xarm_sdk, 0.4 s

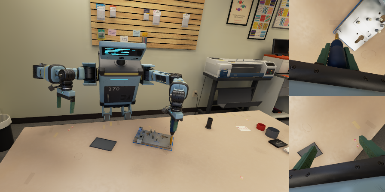R 454 -382 231, 12 -12 -98, -71 -70 0, 110. L 665 259 169, 1 1 -100, -100 -1 -1, 34. Base. Camera 1467 -184 731, -89 27 -38, 26 96 7
right.set_servo_cartesian([453.6, -381.8, 231.5, -179.9, -10.1, -45.3])
right.set_gripper_position(850)
left.set_servo_cartesian([664.5, 259.5, 168.7, -179.7, 0.4, -89.7])
left.set_gripper_position(261)
base.move(0.0, 0.0, 0.0)

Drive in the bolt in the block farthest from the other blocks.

right.set_servo_cartesian([453.5, -381.9, 231.6, -179.9, -10.1, -45.3])
left.set_servo_cartesian([663.9, 258.7, 167.7, -179.7, 0.4, -89.6])
left.set_gripper_position(1)
